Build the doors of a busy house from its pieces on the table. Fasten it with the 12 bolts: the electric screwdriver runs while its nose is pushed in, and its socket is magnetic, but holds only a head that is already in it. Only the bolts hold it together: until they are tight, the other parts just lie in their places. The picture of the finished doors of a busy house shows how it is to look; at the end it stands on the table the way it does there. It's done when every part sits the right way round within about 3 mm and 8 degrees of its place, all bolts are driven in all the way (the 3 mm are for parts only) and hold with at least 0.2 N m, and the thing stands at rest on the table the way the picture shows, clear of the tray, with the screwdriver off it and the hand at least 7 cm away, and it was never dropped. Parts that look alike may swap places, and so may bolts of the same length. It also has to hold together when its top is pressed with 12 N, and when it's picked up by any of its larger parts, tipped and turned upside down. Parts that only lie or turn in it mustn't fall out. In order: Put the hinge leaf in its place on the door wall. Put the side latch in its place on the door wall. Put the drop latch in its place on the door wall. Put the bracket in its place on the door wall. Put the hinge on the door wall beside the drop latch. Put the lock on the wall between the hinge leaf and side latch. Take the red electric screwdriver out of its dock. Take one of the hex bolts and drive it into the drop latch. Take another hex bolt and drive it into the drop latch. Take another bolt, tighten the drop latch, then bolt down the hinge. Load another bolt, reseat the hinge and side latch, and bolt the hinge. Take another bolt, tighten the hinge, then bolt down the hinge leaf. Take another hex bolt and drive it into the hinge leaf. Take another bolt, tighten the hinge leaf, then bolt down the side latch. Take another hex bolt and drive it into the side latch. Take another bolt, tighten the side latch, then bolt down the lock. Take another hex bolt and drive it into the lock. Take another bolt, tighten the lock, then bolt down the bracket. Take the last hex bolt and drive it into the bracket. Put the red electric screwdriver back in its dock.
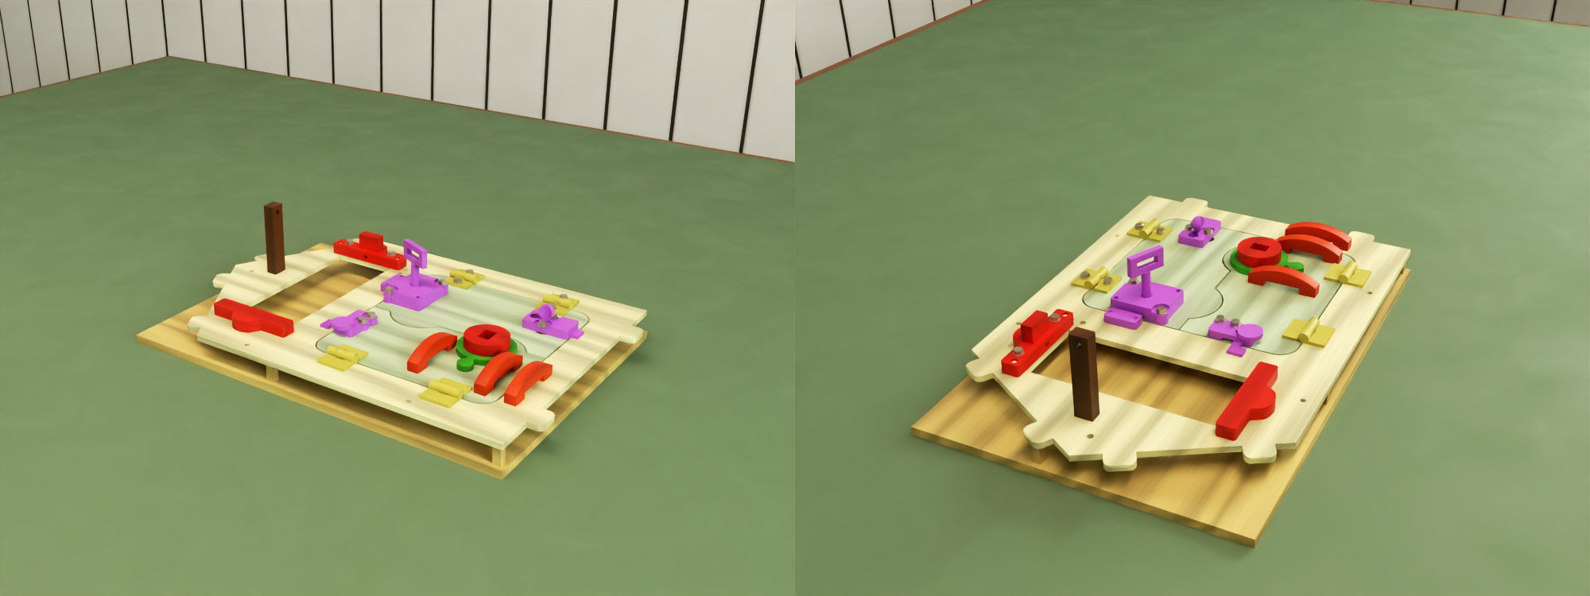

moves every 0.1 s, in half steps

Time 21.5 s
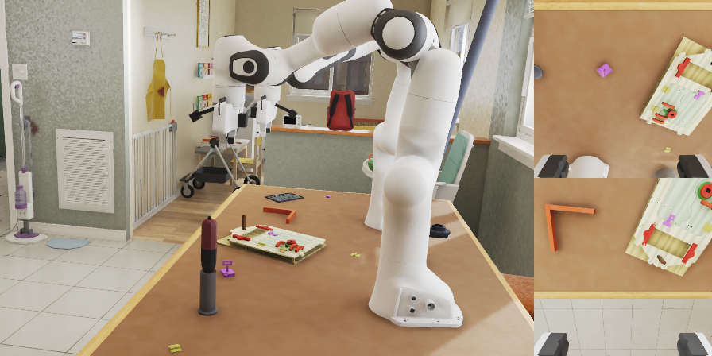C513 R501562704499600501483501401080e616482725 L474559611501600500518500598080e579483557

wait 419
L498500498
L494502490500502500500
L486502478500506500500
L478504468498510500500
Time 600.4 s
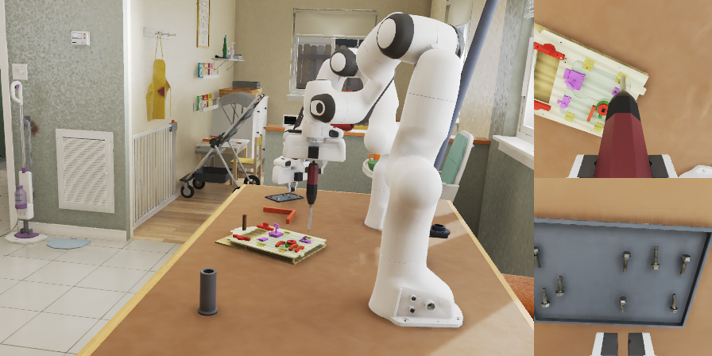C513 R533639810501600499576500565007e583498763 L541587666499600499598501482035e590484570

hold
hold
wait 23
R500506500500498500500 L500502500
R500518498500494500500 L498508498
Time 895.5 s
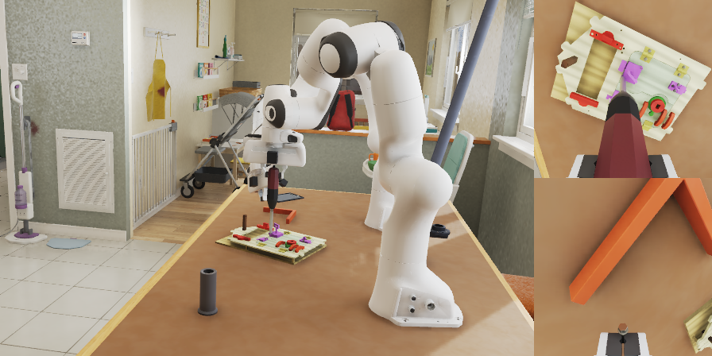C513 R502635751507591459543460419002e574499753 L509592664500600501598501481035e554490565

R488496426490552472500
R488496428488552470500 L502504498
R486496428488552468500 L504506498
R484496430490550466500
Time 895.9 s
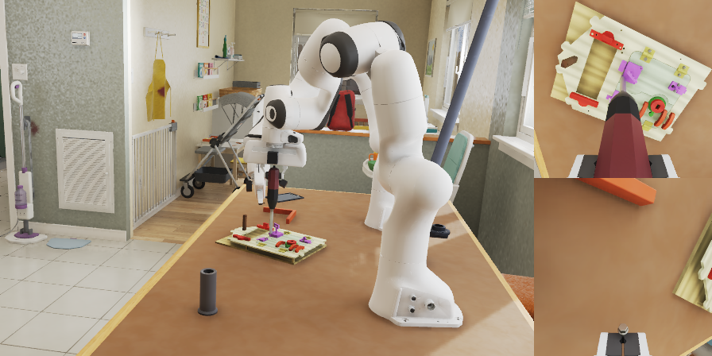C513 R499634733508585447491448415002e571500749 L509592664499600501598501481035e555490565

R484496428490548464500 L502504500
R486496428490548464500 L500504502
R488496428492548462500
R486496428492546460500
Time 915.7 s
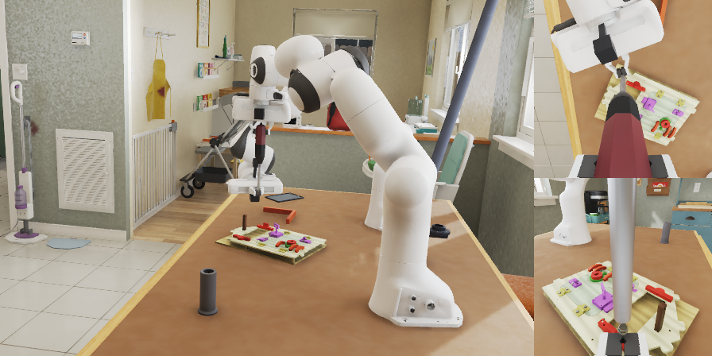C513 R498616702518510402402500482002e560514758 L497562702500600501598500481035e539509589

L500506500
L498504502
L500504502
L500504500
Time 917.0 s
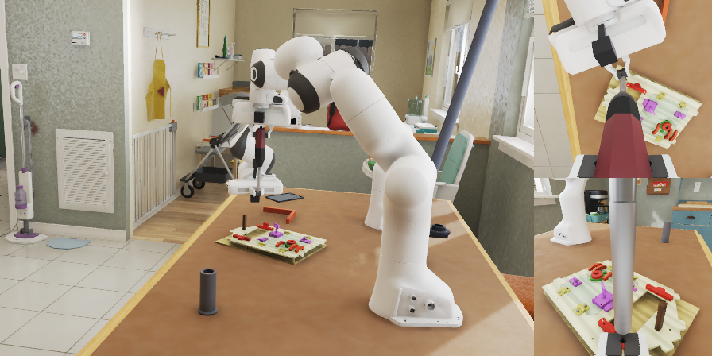C513 R498616702518511402402500482002e560514758 L497565702500600501598501482035e538510588

L500510500
R500496500498500500500
L500508500
hold
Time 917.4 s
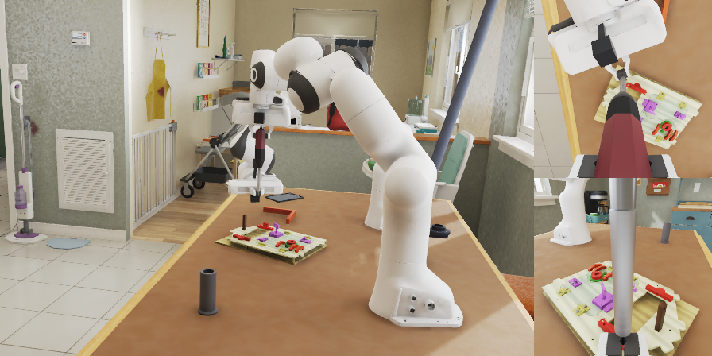C513 R498616702518510402402500482001e560514758 L497566702500600501598500482035e538510588

hold
hold
hold
hold
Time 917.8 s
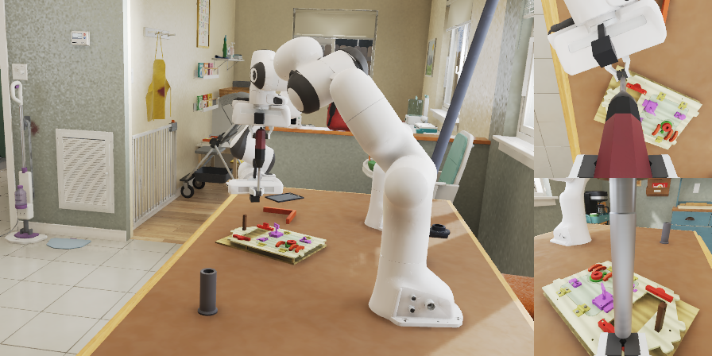C513 R498616702518510402402500482002e560514758 L497566702500600501598501482035e538510588

L500502500
L498498500
L500496500
L500496500
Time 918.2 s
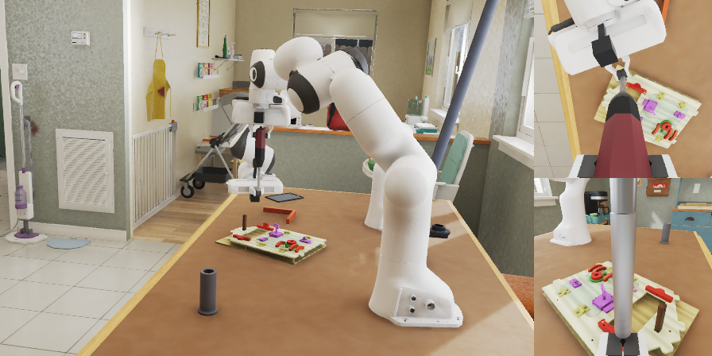C513 R498616702518510402402500482001e560514758 L497565702500600501598500482035e538510589

hold
hold
L500498500
hold
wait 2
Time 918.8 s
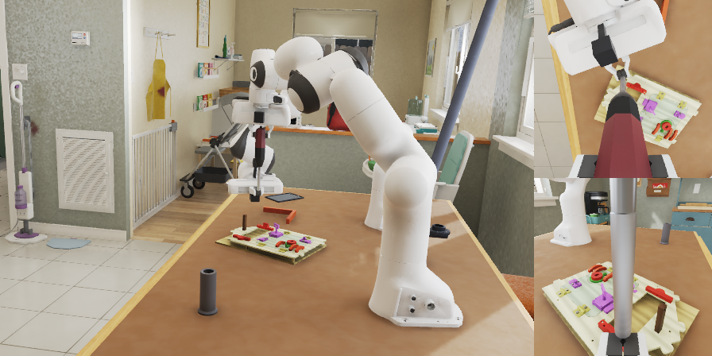C513 R498616702518510402402500482001e560514758 L497565702500600501598500481035e538510589

hold
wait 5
R500502500500500500514
R500502500500500500511
L500496498
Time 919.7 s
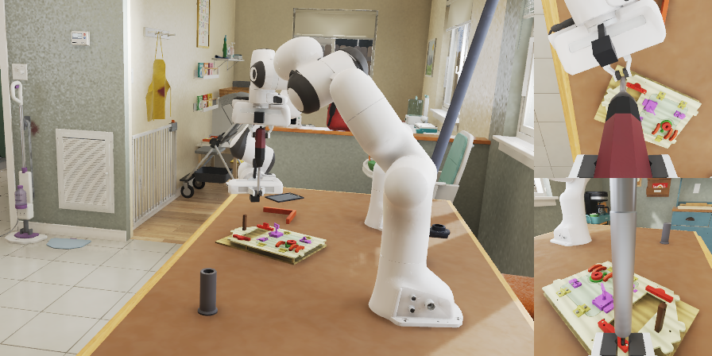C513 R498616702518510402402500482014e560514758 L497565702500600501598500481035e538510589

hold
hold
L500496500
hold
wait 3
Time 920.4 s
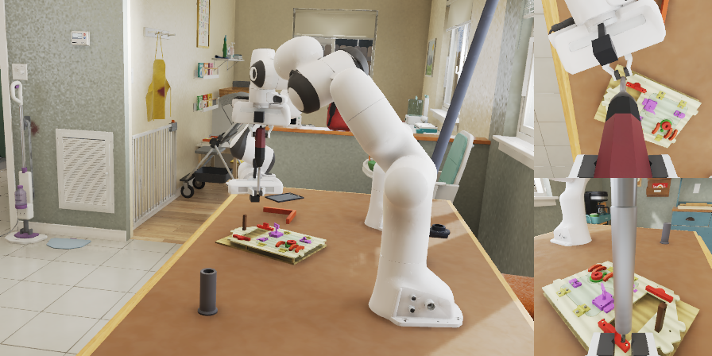C513 R498616702518510402402500482012e560514758 L497565702500600501598500481035e538510588

hold
hold
hold
hold
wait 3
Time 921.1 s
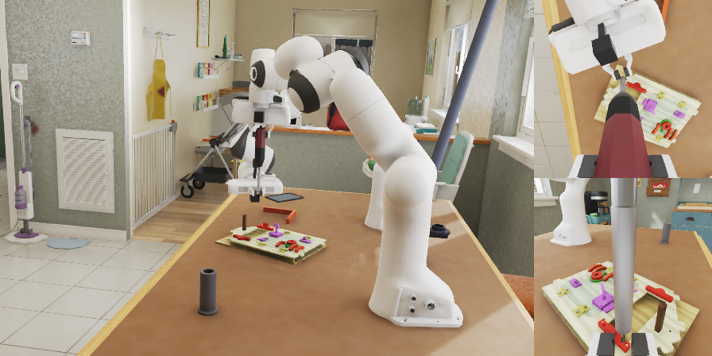C513 R498616702518510402402500482012e560514758 L497565702500600501598500481035e538510588

R498500504 L500496498
R496502520 L502492484
R494506540 L506488466e502476466
R500508560504500502500 L516498450
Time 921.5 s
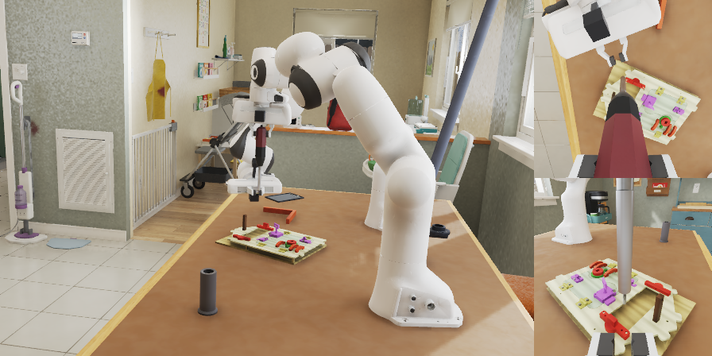C513 R497617708518510402402500482012e559516760 L498564697499600501598501482035e539507585

R510510572512498506500 L530516440
R522514586524498514500 L544532434
R532520592536496520500 L552542432
R540520594540494520500 L554544432
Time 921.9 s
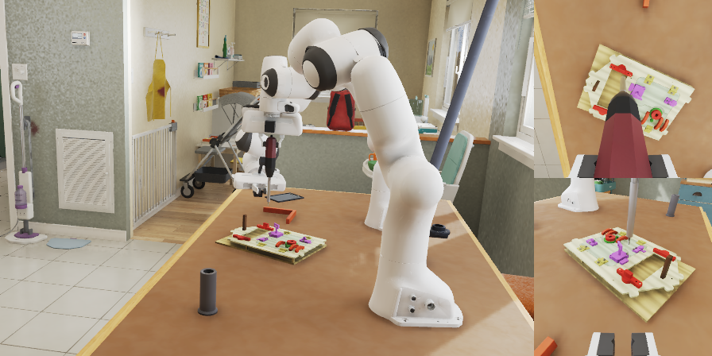C513 R502620727518531407402493479012e564511761 L508572683499600501598501481035e546496572

R542516592540492518500 L550540434
R542516598538492518500 L542534442
R545516600538490518500 L534530454
R547518600540488516500 L528528466
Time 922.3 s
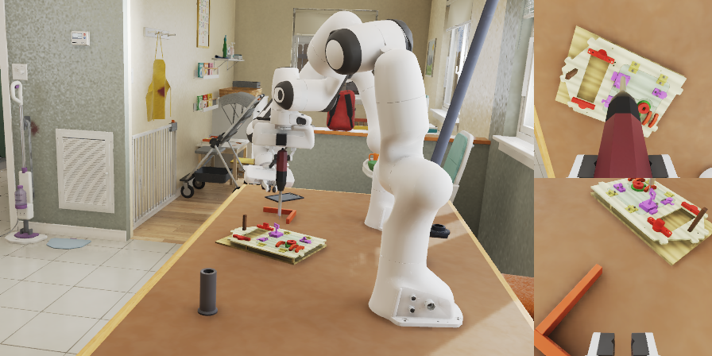C513 R512624748517558420405487470012e572503758 L516579671500600501598500482035e559489567

R544516596540488516500 L522526474
R544516596540488516500 L514524484
R542514594540488516500 L506520492
R542512594540486514500 L502516496
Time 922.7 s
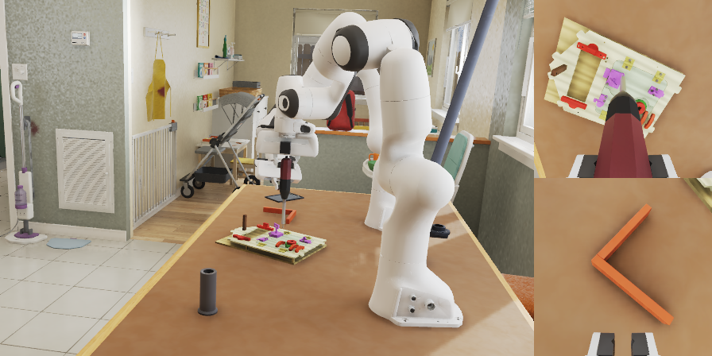C513 R520627767515577438410485460012e579497756 L519584668500600501598500482035e562487566

R542510596540486512500 L502510498
R540512598540484512500 L500504500
R540512598540484510500
R540514598542484510500
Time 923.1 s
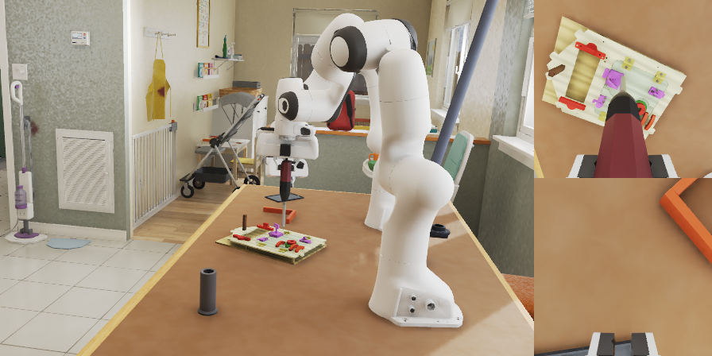C513 R529629788513592464416491447012e584494755 L519586668500600501598500481035e561488566

R540512598542484510500
R540512594538486508500
R538512586536486506500
R530514570534486504500
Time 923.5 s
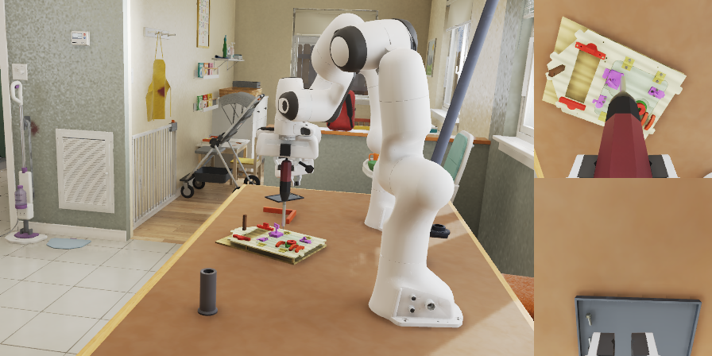C513 R538632810509599495423504436012e586494756 L519586668500600501598500481035e561488566

R520512554530488504500
R514512544520492502500
R514516534512496502500
R508522520
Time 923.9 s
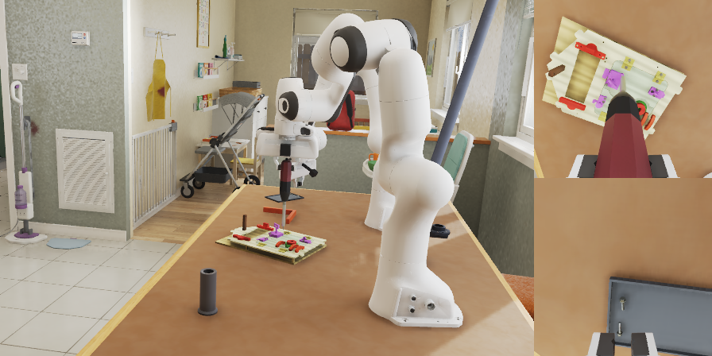C513 R542635819507599508427511433012e584496759 L519586668500600501598500481035e561488566

R504524510
R500520504
R500514502
hold
